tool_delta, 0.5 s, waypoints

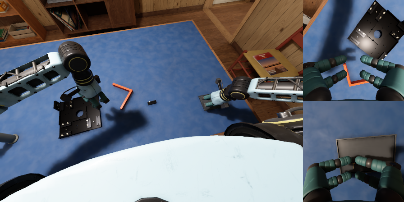R 326 587 279, -3 98 20, 99 0 13, 6, tips 19 -11 109, 19 11 109, -19 11 109, -19 -11 109. L -244 458 218, -13 98 -17, -81 0 59, 25, tips 19 21 109, 19 -21 109, -19 -22 109, -19 21 109. Base. Camera 1369, 0 90 44, 100 0 0

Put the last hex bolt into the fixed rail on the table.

R506500525500501499501t500500500i500500500m500501501r500500501 L501500500500500501499t500500500i500500500m500500500r500500500 B500500500
